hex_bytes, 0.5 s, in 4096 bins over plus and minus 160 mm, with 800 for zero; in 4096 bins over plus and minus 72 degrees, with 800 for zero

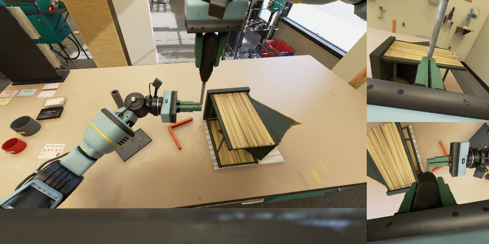R 60 186 341, 0 100 1, -99 0 -11, 36. L 50 352 341, 100 1 -2, -2 0 -100, 3. Base. Head 0 52. Camera 569, 0 79 62, 100 0 0

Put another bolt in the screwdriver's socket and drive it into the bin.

8098017F8800800800C3B81B802800800800800F49800800800800800
